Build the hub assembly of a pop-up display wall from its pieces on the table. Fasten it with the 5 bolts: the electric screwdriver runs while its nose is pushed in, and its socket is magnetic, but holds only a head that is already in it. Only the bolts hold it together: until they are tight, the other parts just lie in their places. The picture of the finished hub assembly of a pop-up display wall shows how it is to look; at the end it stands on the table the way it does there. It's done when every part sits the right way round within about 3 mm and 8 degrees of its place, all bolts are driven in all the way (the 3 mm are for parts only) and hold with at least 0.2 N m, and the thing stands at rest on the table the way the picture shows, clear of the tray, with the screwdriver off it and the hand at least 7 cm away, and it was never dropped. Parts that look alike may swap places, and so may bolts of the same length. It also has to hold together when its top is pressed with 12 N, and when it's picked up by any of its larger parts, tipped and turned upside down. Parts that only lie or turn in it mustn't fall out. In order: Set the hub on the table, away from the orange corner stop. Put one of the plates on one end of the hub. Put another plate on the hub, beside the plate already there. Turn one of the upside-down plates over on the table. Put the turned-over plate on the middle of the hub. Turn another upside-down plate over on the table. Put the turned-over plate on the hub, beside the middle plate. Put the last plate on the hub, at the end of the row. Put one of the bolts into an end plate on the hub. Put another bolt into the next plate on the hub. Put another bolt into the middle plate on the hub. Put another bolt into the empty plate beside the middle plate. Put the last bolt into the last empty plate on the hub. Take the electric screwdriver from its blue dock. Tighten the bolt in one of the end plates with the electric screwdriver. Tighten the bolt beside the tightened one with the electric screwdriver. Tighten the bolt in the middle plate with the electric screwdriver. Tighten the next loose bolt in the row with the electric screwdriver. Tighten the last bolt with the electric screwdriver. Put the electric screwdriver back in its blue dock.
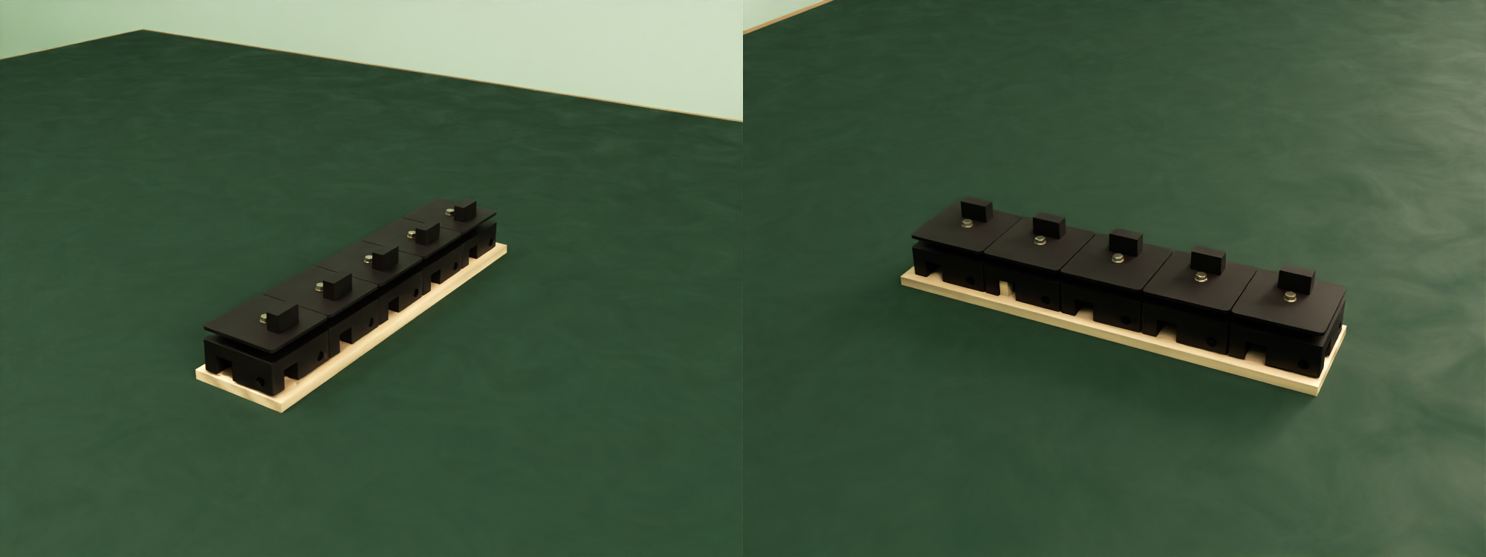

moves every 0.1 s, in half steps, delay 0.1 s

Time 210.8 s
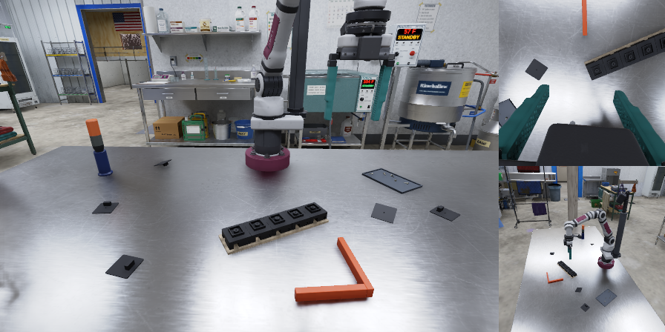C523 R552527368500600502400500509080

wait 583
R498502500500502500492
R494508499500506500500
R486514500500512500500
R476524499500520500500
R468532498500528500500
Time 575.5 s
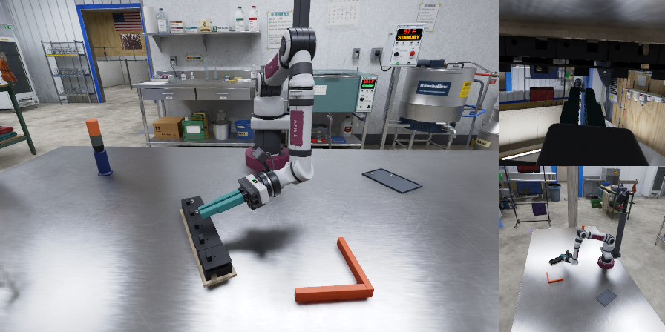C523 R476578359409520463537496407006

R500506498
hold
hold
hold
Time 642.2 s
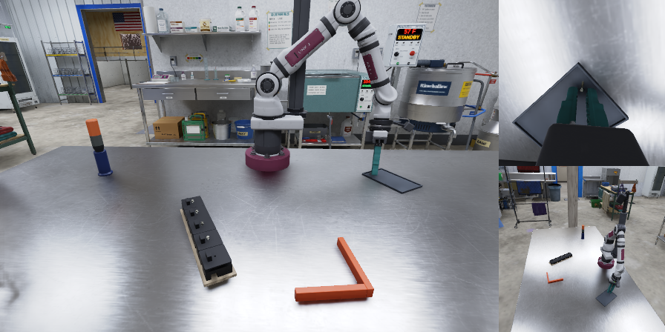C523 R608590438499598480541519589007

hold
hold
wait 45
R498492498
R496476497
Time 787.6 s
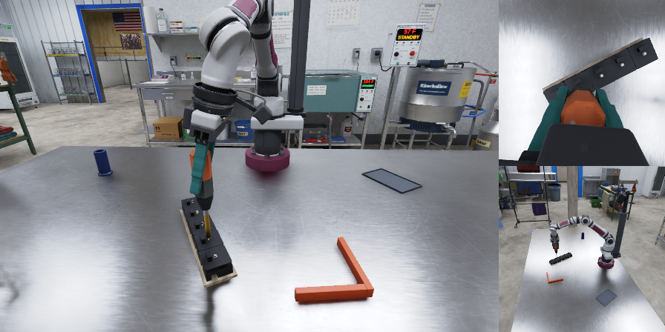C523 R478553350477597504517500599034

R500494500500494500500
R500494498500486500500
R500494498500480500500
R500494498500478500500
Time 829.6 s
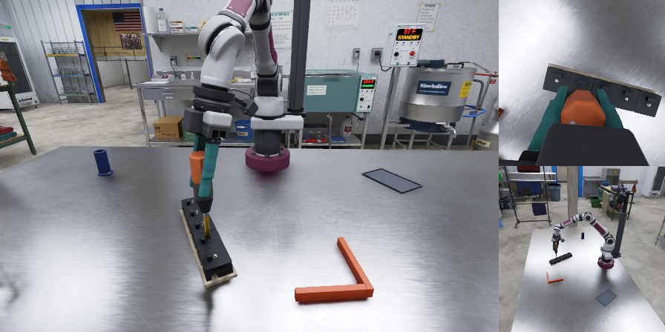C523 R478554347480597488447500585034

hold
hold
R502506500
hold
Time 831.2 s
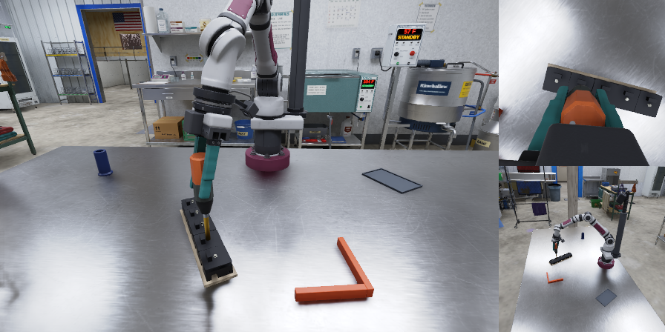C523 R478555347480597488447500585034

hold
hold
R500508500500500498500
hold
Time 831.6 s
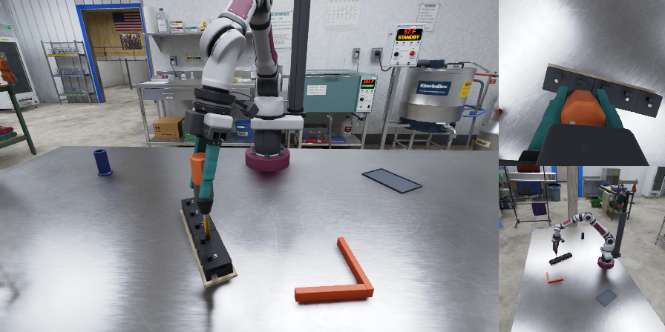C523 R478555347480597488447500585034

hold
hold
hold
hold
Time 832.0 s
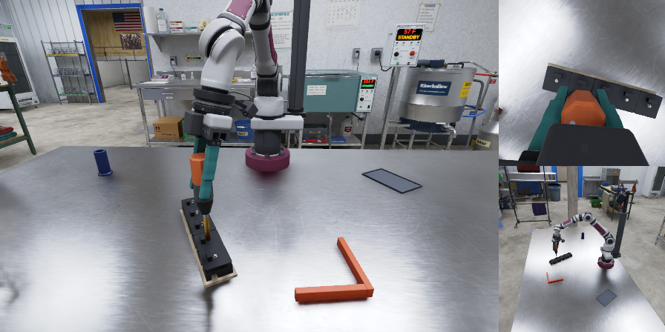C523 R478555347481597488447500584034

hold
hold
hold
hold
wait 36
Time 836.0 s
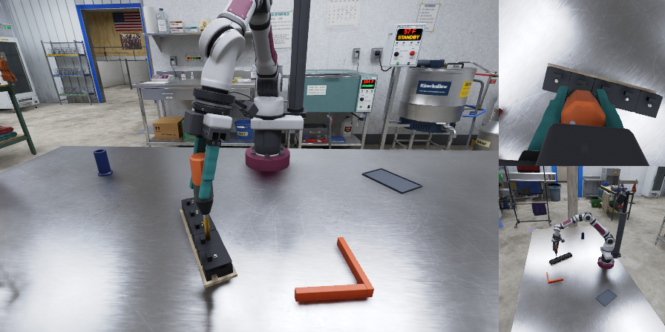C523 R478555347480597488447500585034

hold
hold
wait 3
R502506502
R500502502498500498500
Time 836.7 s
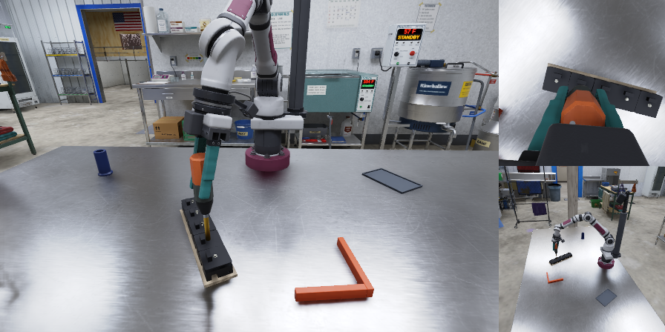C523 R478555347480597488447500585034

R497500504496500497500
R497500510493500495500
R496502514489500494500
R496504514489500494500
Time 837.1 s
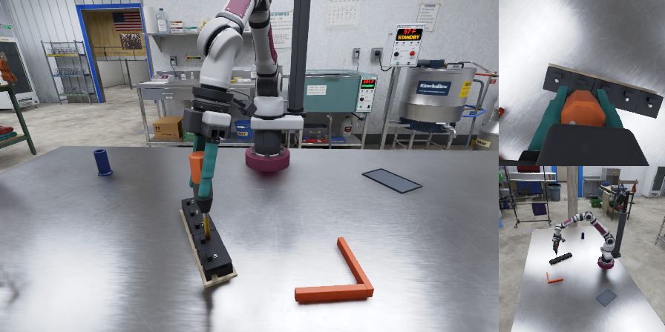C523 R477554348482597484447504585034

R494502513489500494500
R494504513489500492500
R494504513489500492500
R496504514491500495500
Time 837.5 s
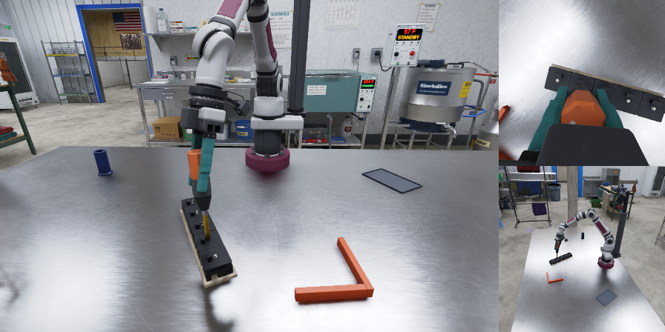C523 R476554351486596475447514583034

R496504516491502495500
R496506516489502492500
R496504514491500493500
R498506514493500493500
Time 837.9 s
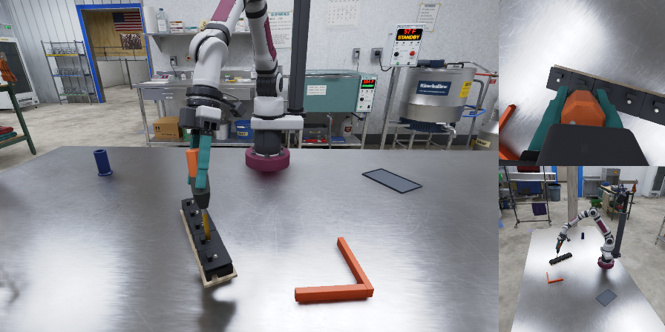C523 R475555355490593464448526581034

R498506514491500493500
R498506514491498493500
R498506514493498493500
R498506514493500493500
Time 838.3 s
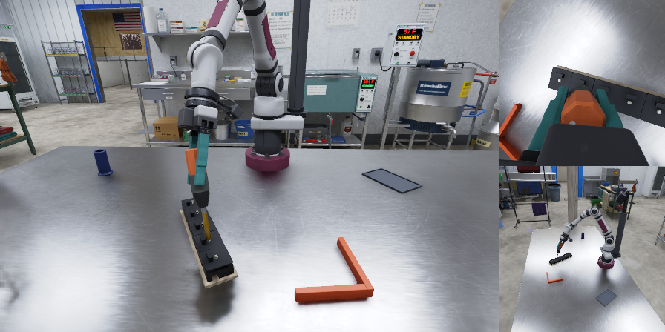C523 R474556357494589456449535578034

R498508514493500493500
R496508514493498493500
R496506514493498493500
R496498512495500495500
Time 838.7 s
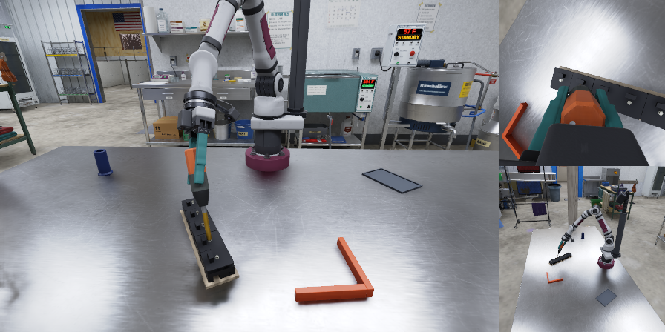C523 R473557359497585448450544575034

R499490510
R499482506502504498500
R497482504504508499500
R498486502510516499500
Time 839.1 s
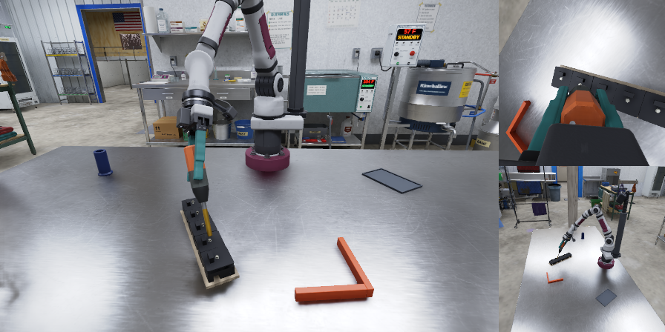C523 R473555361498585447453546575034

R498490498514522500500
R499490496514524500500
R498488498514526500500
R498490502516528500500
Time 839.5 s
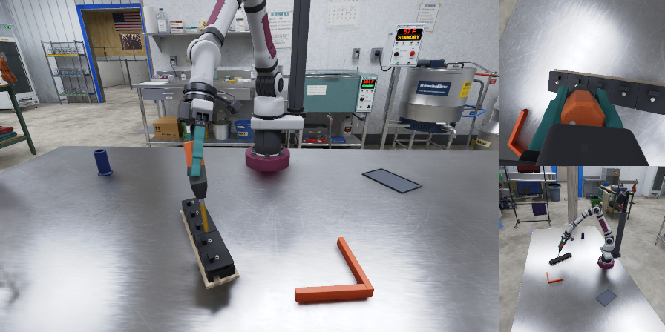C523 R472553362491590457465537586033

R500492500518528500500
R502492500518528500500
R502494500516528500500
R500492500516526500500
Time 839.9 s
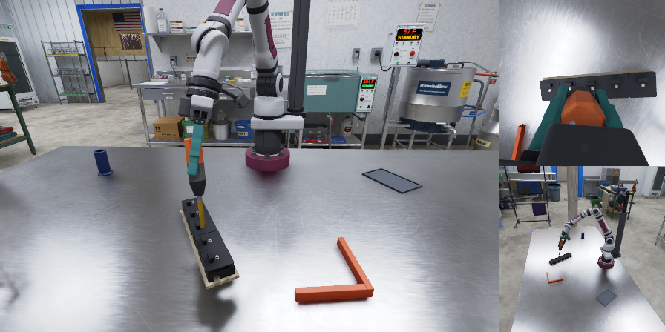C523 R472551362483594471482526595034

R500494500516526500500
R502494500516526502500
R504496501516526500500
R502496500516526500500
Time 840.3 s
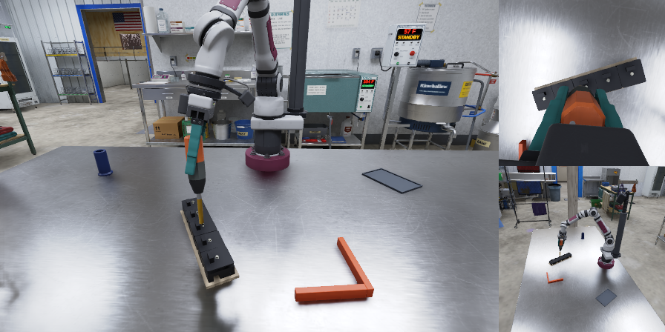C523 R472550362478597487502513599033

R502496500514524500500
R504496501512520500500
R502498500508514499500
R500500500504508501500
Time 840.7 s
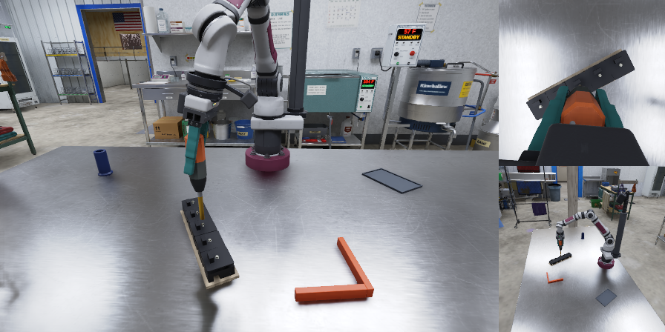C523 R473549362478597503521502598034

R500502500
hold
hold
hold
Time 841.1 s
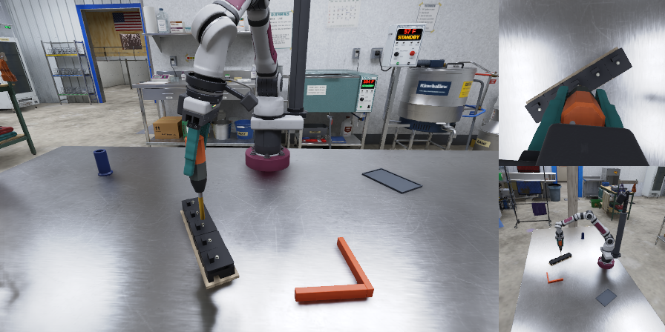C523 R473550362477597505523501597034

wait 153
R500500500
R500504498
R499508496
R499508496
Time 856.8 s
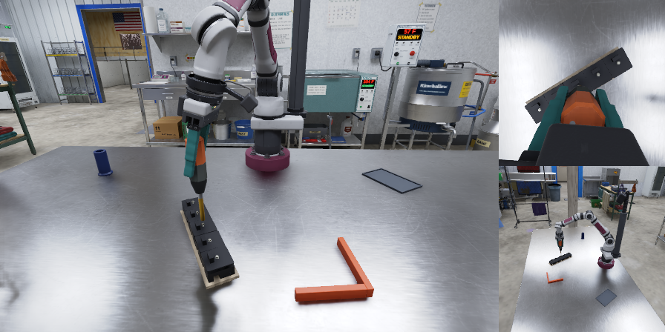C523 R473551362477597505523501597034

R500506498
R500504498
R500504498
R500502500
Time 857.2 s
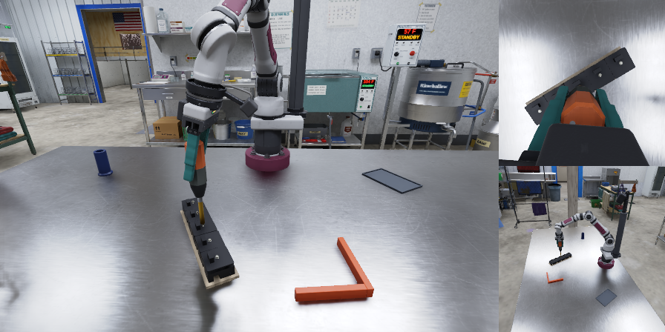C523 R473552361477597505523501597034

hold
R500500500
R500500498
R503500496
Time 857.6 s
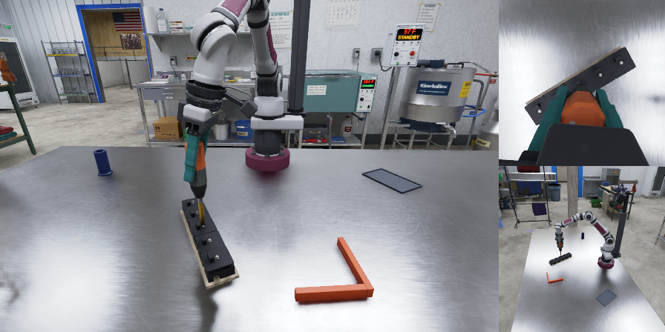C523 R473553361477597504523501597034

R503498496
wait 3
R500500500
hold
R498500500
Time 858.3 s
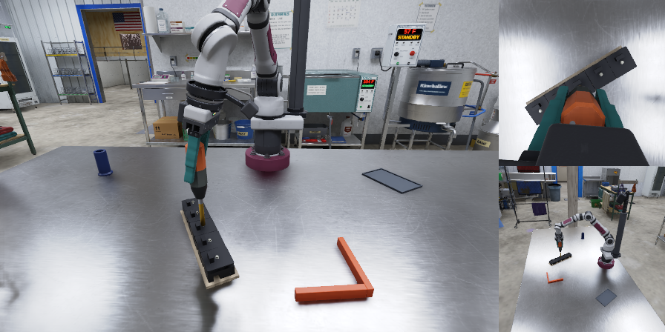C523 R473553361477597505523501597034

hold
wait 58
R500502500
R500504500
R500506500
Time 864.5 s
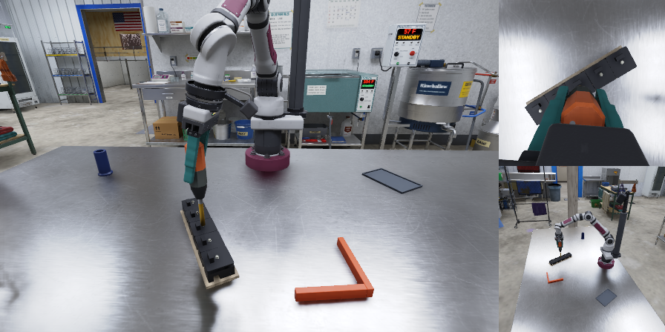C523 R473553361478597505523501597034

R500508500
R500508500
R502508500
hold
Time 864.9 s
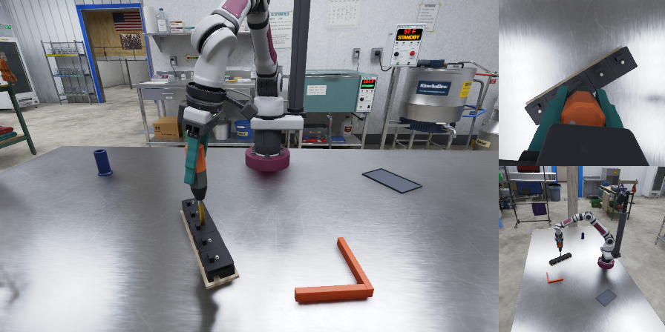C523 R473554361477597505523501597034

R500506500
R500506500
hold
hold
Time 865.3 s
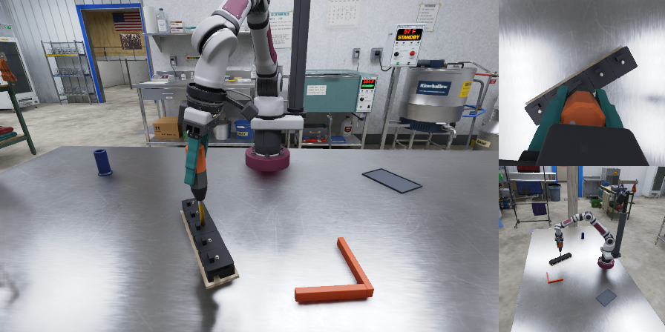C523 R473554361477597505523501597034

hold
hold
hold
R500506502
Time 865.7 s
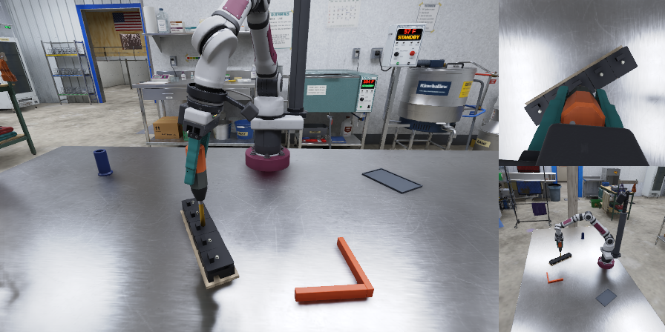C523 R473554361477597505523501597034

hold
hold
R500506500
hold
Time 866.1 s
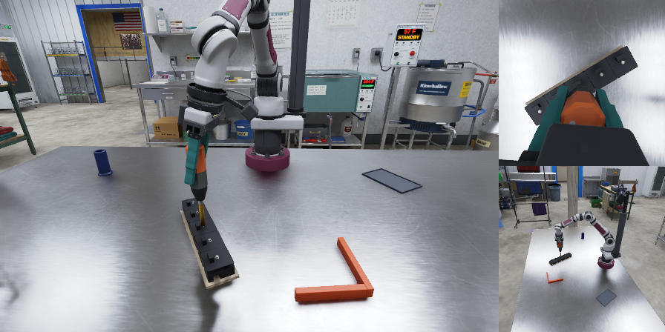C523 R473554361477597504523501597034

hold
R500506500
hold
R500508500
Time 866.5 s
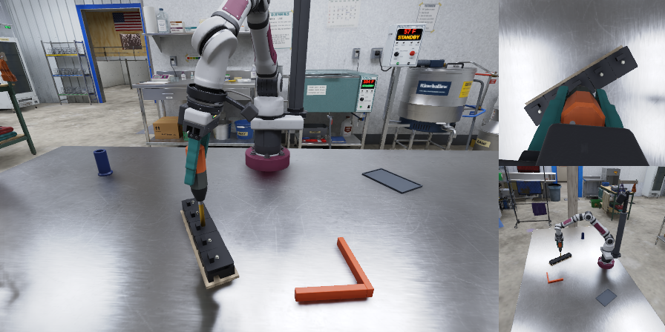C523 R473554361477597504523501597034

hold
hold
hold
hold
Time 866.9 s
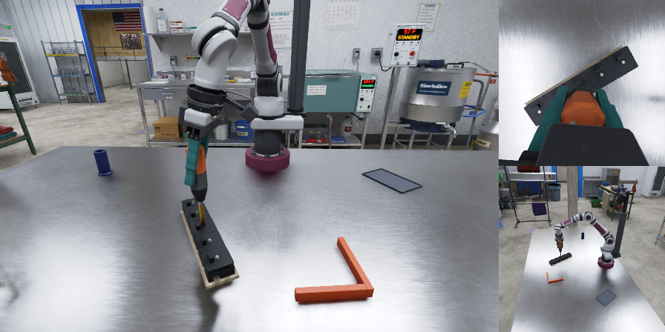C523 R473554361477597505523501597034

hold
hold
hold
hold
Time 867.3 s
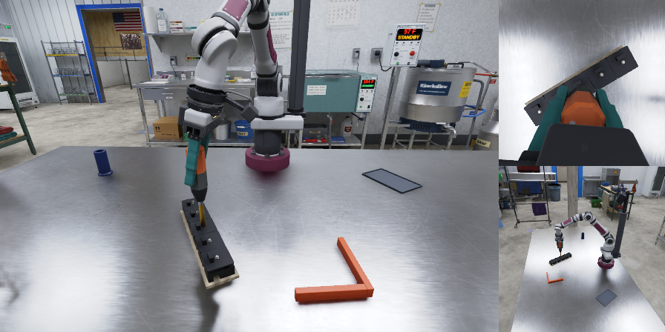C523 R473554361477597505523501597034

hold
R500506500
hold
hold
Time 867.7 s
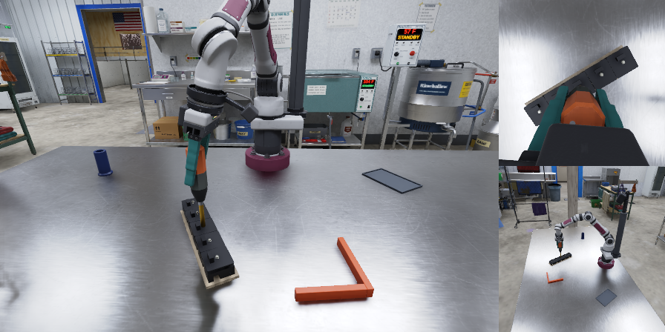C523 R473554361477597505523501597034

hold
hold
R500506502
hold
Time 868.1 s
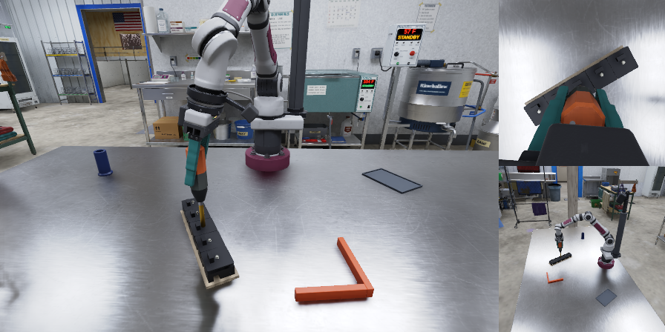C523 R473555361477597504523501597034

hold
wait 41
R500502502
R497500506496500497500
R497502510492500497500
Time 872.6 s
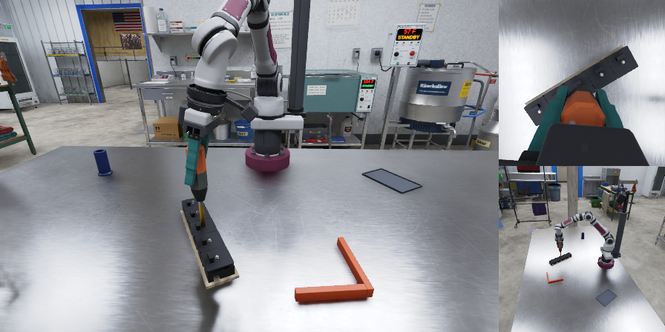C523 R473554361477597504523501597034

R494504511491502495500
R494502511491502495500
R494504513489500494500
R494504513489500494500
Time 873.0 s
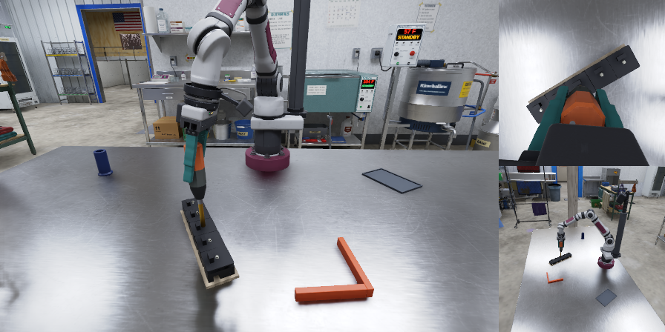C523 R472555364482598494523510597034

R494504513491502495500
R496506514491502495500
R496506514491500495500
R496506514491500495500
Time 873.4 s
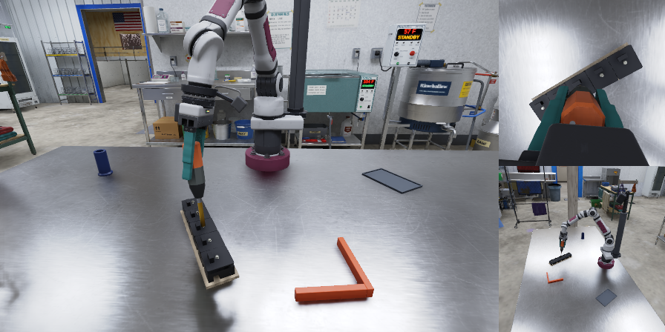C523 R471555367486598485523518596034

R494506513491500495500
R494506513493500495500
R496508514493500495500
R496508514491500495500
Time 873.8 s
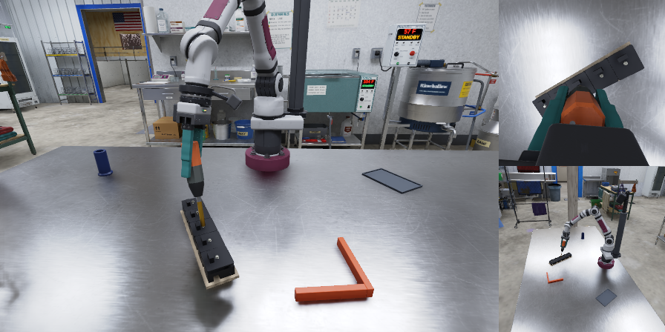C523 R470556369489597476524526594034

R494508513493500493500
R496508514493500493500
R498508514493500495500
R498510514493500495500
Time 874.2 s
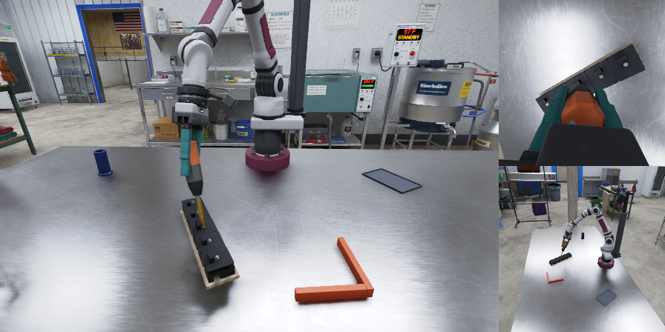C523 R468557372493594467525533591034

R496510514493500493500
R496504512495500495500
R499496510498500498500
R499486508500498498500
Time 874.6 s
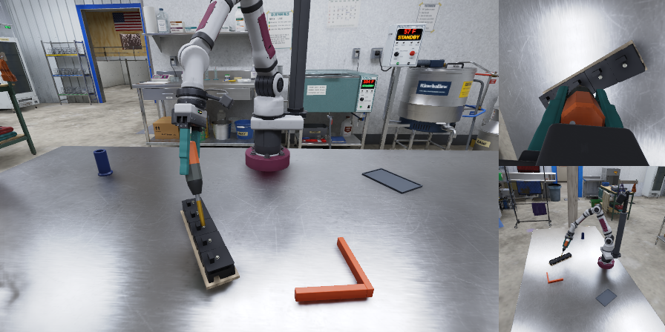C523 R468558374496592461527538588033

R499478506504498499500
R500478502510500503500
R500482498517500508500
R503484494523498511500
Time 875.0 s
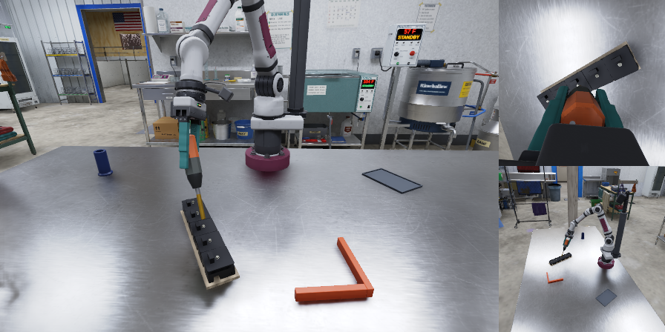C523 R468554375495594467526533591034

R501484492525498511500
R501486494527498512500
R501488494526500514500
R501488494526500514500
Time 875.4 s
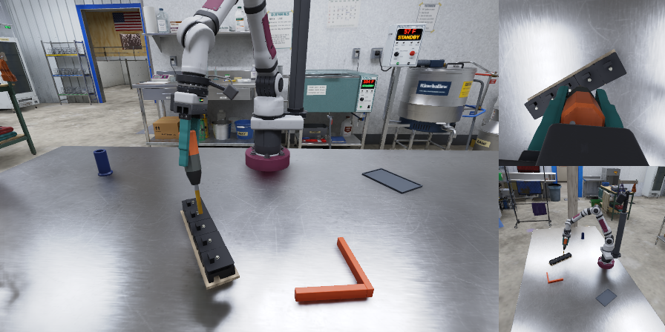C523 R468551374486598486522516596034

R501488494525500511500
R503492496519498509500
R503496496513498508500
R502500498508500503500
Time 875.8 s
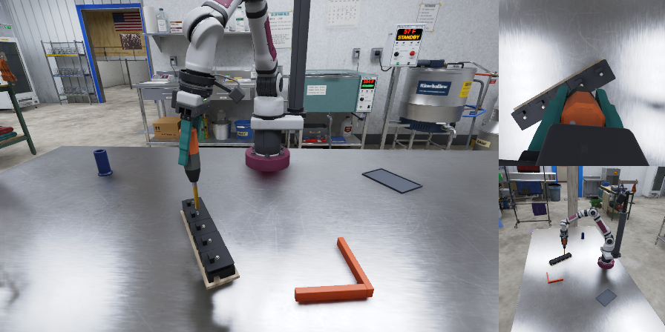C523 R468549373478598503521502598034

R500502500
R500502500
hold
hold
